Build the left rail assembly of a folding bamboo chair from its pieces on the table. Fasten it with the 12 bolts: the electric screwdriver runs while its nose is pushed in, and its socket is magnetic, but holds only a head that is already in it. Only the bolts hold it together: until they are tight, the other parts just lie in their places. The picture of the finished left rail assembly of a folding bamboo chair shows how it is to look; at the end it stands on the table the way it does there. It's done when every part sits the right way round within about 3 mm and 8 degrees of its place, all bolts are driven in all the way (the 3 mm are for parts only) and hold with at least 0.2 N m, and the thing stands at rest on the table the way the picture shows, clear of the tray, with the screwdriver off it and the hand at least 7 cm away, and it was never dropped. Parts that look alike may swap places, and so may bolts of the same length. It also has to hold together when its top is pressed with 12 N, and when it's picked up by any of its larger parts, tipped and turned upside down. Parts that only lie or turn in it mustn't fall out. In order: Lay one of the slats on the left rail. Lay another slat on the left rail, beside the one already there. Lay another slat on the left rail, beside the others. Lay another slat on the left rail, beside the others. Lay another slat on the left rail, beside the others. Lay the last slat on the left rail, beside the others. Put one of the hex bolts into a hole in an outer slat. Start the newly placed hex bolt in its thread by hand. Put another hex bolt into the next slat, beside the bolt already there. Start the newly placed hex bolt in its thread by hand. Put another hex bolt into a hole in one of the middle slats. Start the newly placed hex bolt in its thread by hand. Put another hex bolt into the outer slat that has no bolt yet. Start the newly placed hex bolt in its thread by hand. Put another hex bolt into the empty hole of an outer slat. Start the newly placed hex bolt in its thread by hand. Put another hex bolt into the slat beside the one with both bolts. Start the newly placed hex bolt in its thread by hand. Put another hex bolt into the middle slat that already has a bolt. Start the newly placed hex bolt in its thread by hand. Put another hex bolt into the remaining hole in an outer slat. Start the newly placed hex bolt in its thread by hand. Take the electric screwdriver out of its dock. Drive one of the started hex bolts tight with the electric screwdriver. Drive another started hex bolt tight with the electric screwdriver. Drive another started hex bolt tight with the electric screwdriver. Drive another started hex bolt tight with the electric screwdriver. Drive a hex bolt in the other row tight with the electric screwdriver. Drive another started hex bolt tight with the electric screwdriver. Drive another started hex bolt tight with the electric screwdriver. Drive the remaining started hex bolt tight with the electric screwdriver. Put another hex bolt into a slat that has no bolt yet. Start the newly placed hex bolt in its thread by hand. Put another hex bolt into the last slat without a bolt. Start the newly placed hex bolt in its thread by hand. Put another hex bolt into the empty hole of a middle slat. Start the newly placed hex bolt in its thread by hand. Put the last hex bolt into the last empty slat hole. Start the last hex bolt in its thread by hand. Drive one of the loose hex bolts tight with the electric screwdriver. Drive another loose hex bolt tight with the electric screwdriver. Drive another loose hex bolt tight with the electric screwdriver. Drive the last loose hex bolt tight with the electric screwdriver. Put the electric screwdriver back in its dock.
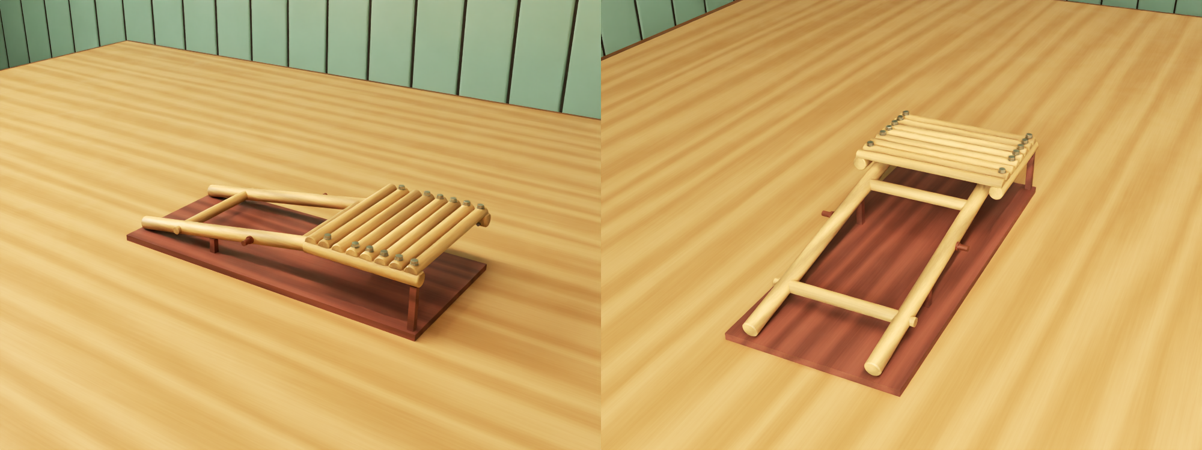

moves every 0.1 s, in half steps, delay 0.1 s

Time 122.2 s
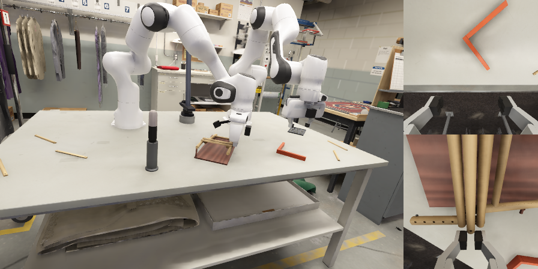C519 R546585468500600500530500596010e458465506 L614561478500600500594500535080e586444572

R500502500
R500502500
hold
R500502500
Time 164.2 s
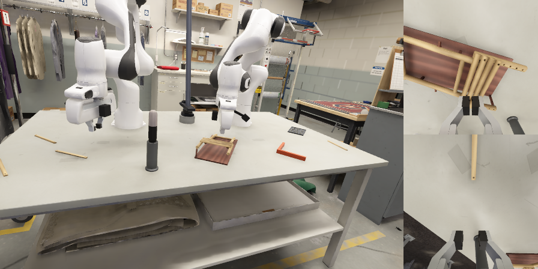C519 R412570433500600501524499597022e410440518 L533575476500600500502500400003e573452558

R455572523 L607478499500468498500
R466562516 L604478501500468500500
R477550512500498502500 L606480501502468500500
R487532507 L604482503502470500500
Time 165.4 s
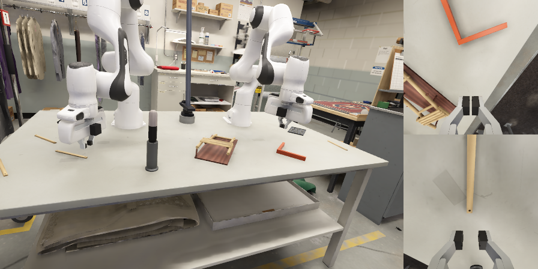C519 R402588437500600501522499598022e409446503 L599563478500600501566501425003e586443573

L575488498500478500500
L552492500500484498500
L534496500500490498500
L518498500500494498500
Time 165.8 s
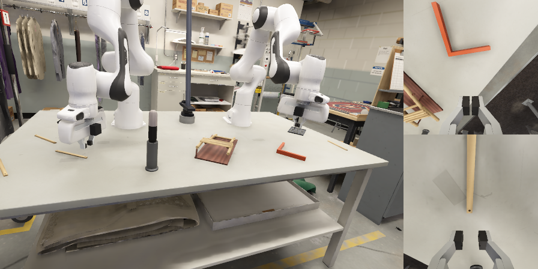C519 R402588437500600501522499598022e409446503 L613561478499600501576501435003e589444573

hold
L500498500500500500500
L498500500
hold
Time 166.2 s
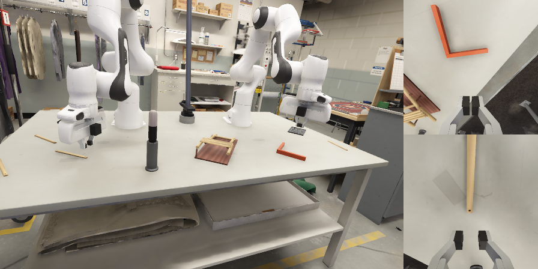C519 R402588437500600501522499598022e409446503 L614561478500600501577501436003e589444573

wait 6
R500500500500500500497
R496502502500500500507
R490502503
R477504506500502500500
R465506506
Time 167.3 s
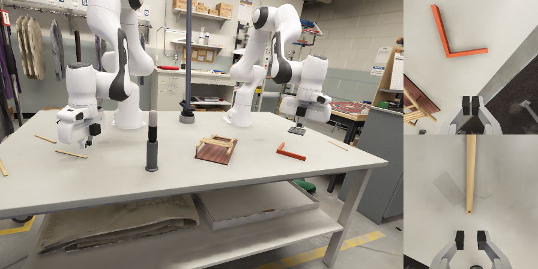C519 R401588438500600501522499598019e409446503 L614561478500600501577501436003e589444573

R451510511
R442512514
R434518519500502500500
R427522520
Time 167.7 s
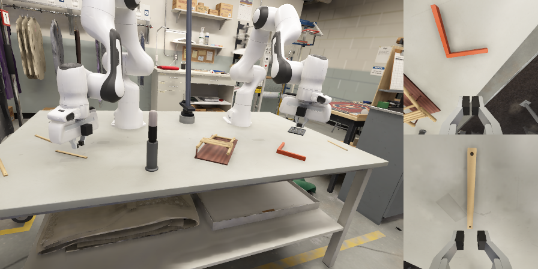C519 R393590439500600501522499597019e405447502 L614561478500600501577501436003e590444573

R430520519500502500500
R440516514
R453516511500502500500
R461518510
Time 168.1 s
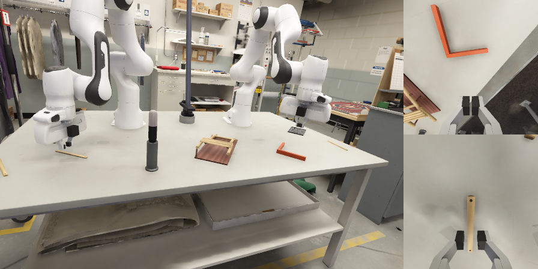C519 R378594443500600501523499597019e399449499 L614561478500600501577501436003e590444573

R473516505
R486516502
R496512502
R502510500
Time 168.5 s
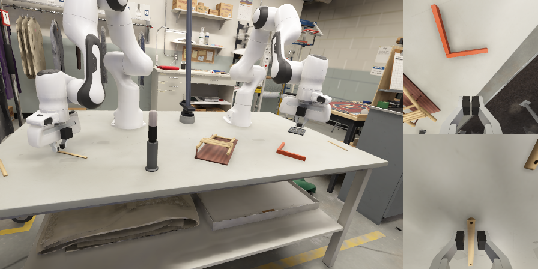C519 R371597444500600501524499597019e395451497 L614561478500600501577501436003e590444573

hold
R502506498
hold
hold
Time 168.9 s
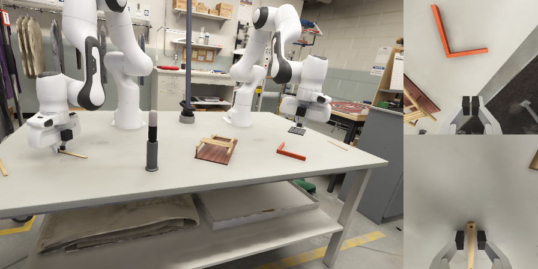C519 R372599444500600501524499597019e395452495 L614561478500600501577501436003e589444573

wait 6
R500502502
hold
R502502502
R502502502
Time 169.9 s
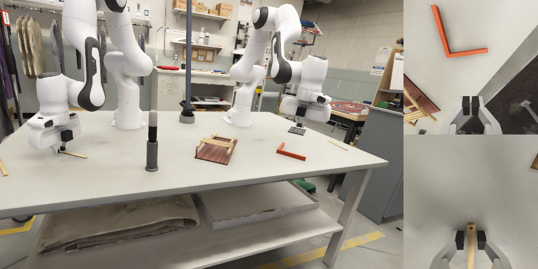C519 R372599444500600501524499597019e395453495 L614561478500600501577501436003e590444573

hold
hold
R502502500
R502502498
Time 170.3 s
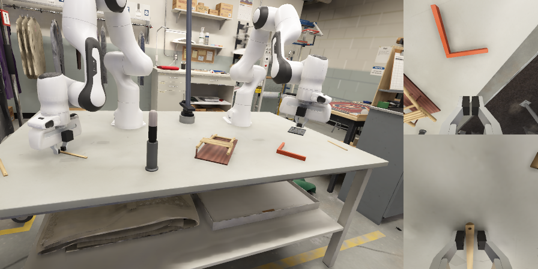C519 R372600445500600501524499597019e394453495 L614561478500600501577501436003e590444573

hold
R498502498
hold
hold
